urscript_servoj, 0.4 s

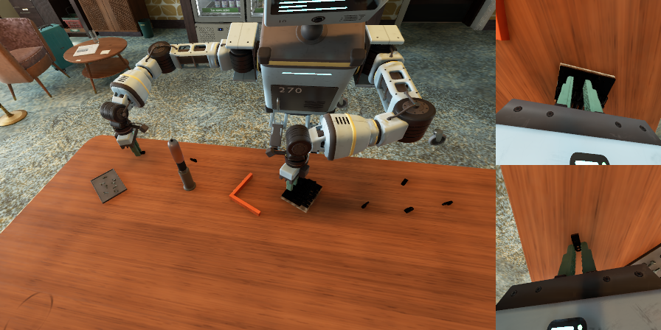R joints 103 92 -88 79 -86 75 -121, 374 -683 26, 0 1 -100, 95 31 0, 12. L joints 118 10 -96 91 -94 83 -36, 482 -15 51, 0 0 -100, -89 45 0, 20. Torso joints 348. Base. Camera 994 -50 717, -65 -15 -74, -17 98 -5
servoj([1.7994, 1.6049, -1.5317, 1.3786, -1.5030, 1.3046, -2.1173]) # right
rq_move(227) # right
servoj([2.0578, 0.1788, -1.6807, 1.5944, -1.6350, 1.4535, -0.6204]) # left
rq_move(208) # left
set_torso([0.348])
set_base([0.000, 0.000, 0.0000])

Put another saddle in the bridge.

servoj([1.8272, 1.6622, -1.4317, 1.6414, -1.5522, 1.4214, -1.8569]) # right
rq_move(233) # right
servoj([2.0914, 0.3941, -1.6500, 1.7348, -1.6129, 1.4886, -0.3385]) # left
